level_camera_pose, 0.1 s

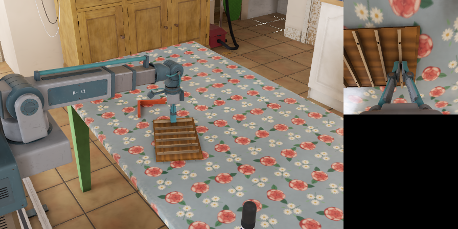R -9 881 1507, 0 100 1, -8 -1 100, 5. Base. Camera 914, -1 50 87, 100 2 0
R498720627500600501492499600005 B500500500

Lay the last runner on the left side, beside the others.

R498722627501600500491500600000
